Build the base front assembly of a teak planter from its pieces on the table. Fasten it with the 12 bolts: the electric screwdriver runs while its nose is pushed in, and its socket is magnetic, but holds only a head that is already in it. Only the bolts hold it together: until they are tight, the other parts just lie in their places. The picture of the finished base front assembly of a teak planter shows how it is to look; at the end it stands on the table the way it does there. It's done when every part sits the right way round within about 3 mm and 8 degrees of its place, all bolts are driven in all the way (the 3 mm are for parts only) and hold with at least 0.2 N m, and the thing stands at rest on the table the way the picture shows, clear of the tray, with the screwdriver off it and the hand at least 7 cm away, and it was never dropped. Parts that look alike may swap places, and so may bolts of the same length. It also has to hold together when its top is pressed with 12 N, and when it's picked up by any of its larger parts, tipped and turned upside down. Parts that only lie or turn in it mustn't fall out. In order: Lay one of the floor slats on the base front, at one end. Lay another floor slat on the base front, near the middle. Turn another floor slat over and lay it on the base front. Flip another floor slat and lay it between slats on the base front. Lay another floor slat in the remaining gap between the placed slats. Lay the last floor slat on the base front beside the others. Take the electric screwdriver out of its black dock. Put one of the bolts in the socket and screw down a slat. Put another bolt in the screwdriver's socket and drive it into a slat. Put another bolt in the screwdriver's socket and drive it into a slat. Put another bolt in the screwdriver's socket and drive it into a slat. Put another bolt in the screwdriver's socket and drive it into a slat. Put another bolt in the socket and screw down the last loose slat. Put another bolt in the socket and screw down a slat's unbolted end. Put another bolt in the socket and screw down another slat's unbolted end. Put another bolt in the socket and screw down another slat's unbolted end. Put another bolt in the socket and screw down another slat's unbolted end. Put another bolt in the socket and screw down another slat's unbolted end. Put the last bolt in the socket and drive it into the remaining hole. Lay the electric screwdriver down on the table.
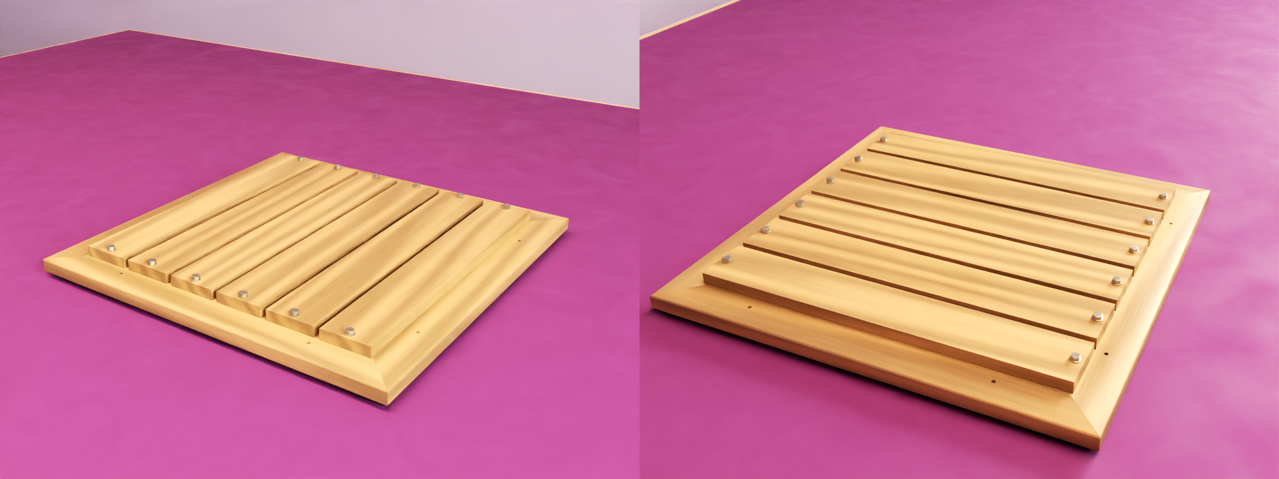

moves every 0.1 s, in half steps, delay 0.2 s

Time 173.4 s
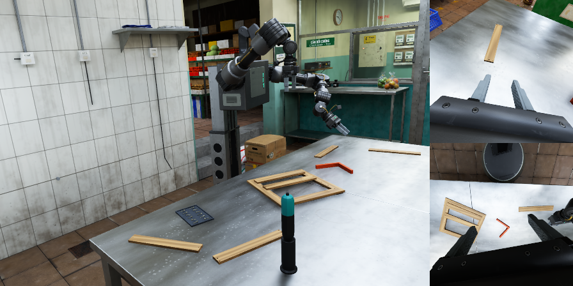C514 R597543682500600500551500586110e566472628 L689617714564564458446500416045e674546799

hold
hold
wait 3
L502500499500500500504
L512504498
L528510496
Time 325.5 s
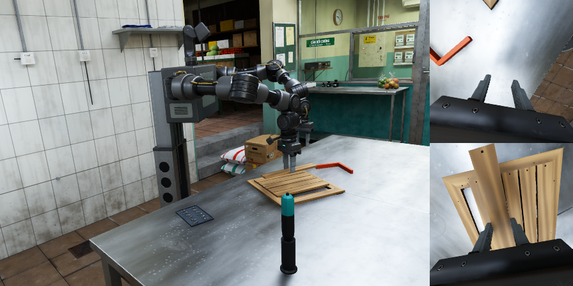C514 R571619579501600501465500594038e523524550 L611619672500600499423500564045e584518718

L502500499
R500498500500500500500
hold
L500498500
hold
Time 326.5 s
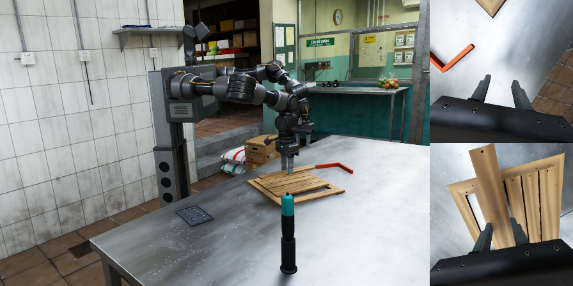C514 R570619578501600500466500594038e522524549 L611619670500600499424500565045e584518717

hold
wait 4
R503500497
R513504488
R528508477
R545512463
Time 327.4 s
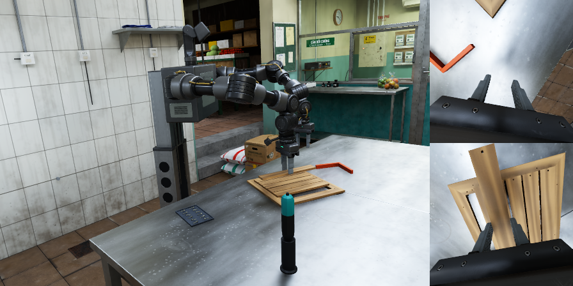C514 R571619577501600500466500594038e522524549 L611619670500600499424500565045e584518717

R557518453
R559524448
R555528454
R542530466
R525532480
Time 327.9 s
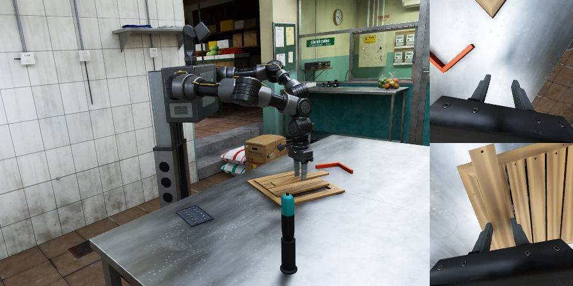C514 R584624565500600501466499594038e529529557 L611619670500600499424500565045e584518717

R512532490
R501528497
R500514500500498500500
hold
hold
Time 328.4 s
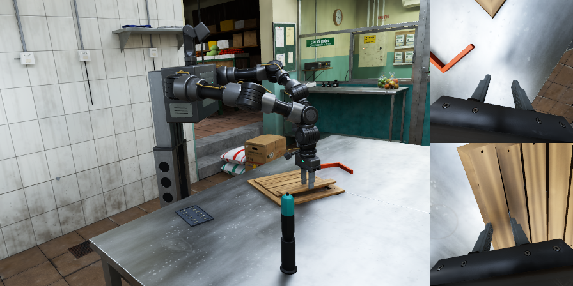C514 R587632563501600500465500594038e532534562 L611619670500600499424500565045e584518717

hold
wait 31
R500504500
R500514500498500501500
R500520500
R500518500
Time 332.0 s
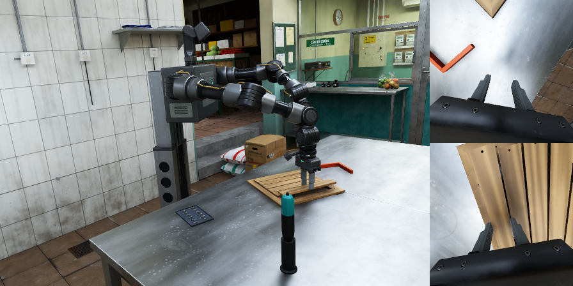C514 R587633563500600500465500594038e532535563 L611619670500600499424500565045e584518717

R500514500
R500512500
R500508500
hold
hold
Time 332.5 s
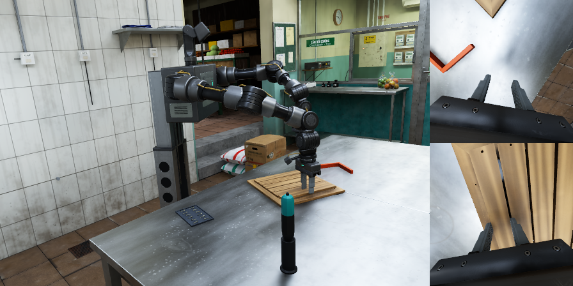C514 R587637563500600500465500594038e533538565 L611619670500600499424500565045e584518717

hold
hold
hold
hold
hold
R498500501
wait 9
R500500500
hold
R500500500500500500514
R500500500500500500507
hold
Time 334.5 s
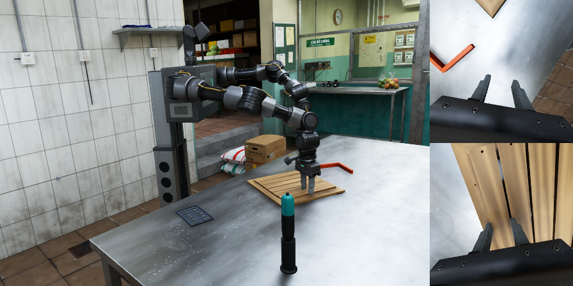C514 R587637563500600500465500594038e533538564 L611619670500600499424500565045e584518717

hold
hold
hold
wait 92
R500492500 L499496503498498501500
R500476500 L497492509496492501500
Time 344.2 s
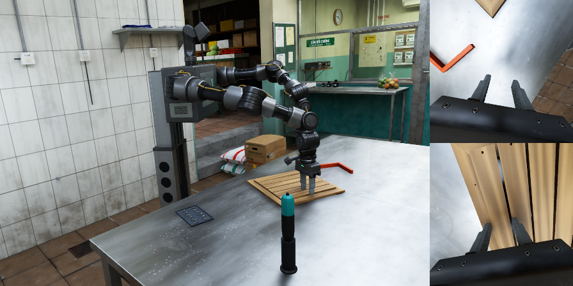C514 R587637563500600500465500594045e533538564 L611619670500600499424500565045e584518717

R499456503497498499500 L496484520494486502500
R496440508497494499500e490450476 L495478531490480503500
R491430511494484495500 L493468544486470502500
R482432516491472490500 L491460553482462503500
R477432522487460485500 L491452559479458506500
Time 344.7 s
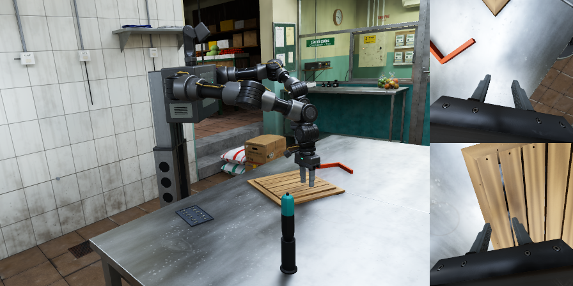C514 R587626563502600498460503592045e531529559 L610615676499600492415503552045e586516730

R473432527485452484500 L488452562477456507500
R471430530484448482500 L490450564477452507500
R472430532483446480500e460440464 L491450566477452507500
R471430530483448480500 L492452563479454506500
R471430530484448482500 L492452561479456506500
